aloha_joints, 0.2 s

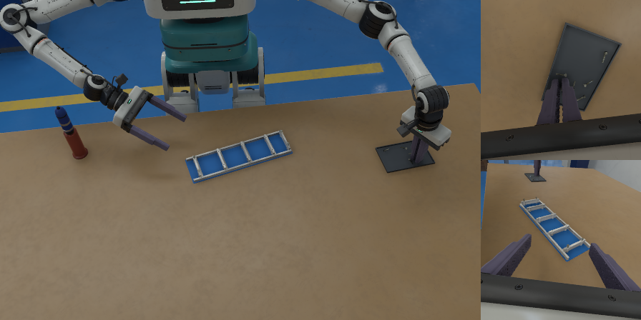R joints 61 73 -98 124 -42 10 -81, 391 -93 853, 33 84 -42, 93 -36 0, 109. L joints 61 61 -61 50 -108 86 -66, 460 623 778, -8 10 -99, -79 -62 0, 6. Torso joints 320. Base. Camera 1350 150 1920, -62 -3 -78, 1 100 -5
[1.061, 1.071, -1.066, 0.868, -1.892, 1.504, -1.150, 0.05, 1.072, 1.270, -1.704, 2.165, -0.729, 0.179, -1.416, 0.85, 0.320, 0.000, 0.000, 0.000]

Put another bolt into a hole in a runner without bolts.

[1.084, 1.081, -1.061, 0.885, -1.889, 1.536, -1.157, 0.00, 1.074, 1.270, -1.705, 2.166, -0.730, 0.179, -1.415, 0.85, 0.320, 0.000, 0.000, 0.000]
